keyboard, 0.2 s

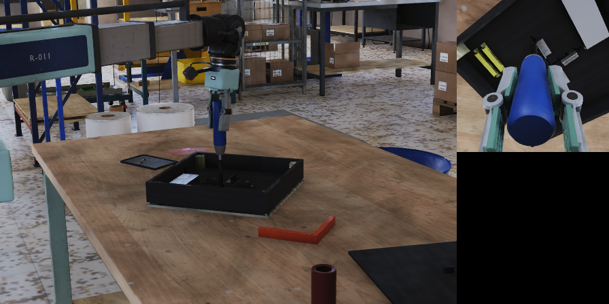R -33 387 1800, -10 99 -8, -61 0 80, 31. Base. Camera 583, -1 25 97, 100 2 0

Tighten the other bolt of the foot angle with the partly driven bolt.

> d1 r1 x10
